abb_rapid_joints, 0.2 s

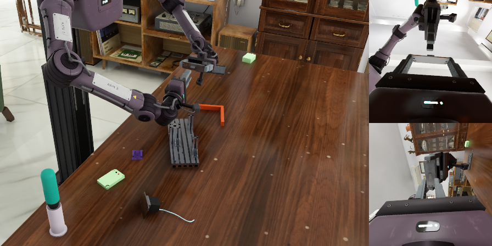R joints 39 45 -78 79 8 67 -35, 475 -49 238, 1 97 26, -1 26 -97, 20. L joints 38 42 -73 81 -2 62 49, 478 10 252, 1 -96 27, 100 1 0, 89. Torso joints 804. Base. Camera 903 -1281 873, -28 79 -54, 93 36 4
T_ROB_R: MoveAbsJ [39.2,45.3,-78.2,78.7,7.7,67.0,-34.8], vmax, fine, tool0;
T_ROB_R: g_MoveTo 19.6;
T_ROB_L: MoveAbsJ [37.7,41.6,-72.8,80.5,-1.6,62.2,49.0], vmax, fine, tool0;
T_ROB_L: g_MoveTo 88.7;
Set_torso [803.6];
Set_base [0.0,0.0,0.0];

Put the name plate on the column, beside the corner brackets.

T_ROB_R: MoveAbsJ [40.4,44.2,-79.0,80.3,7.1,63.9,-35.4], vmax, fine, tool0;
T_ROB_L: g_MoveTo 78.8;
Set_base [0.0,0.1,0.0];
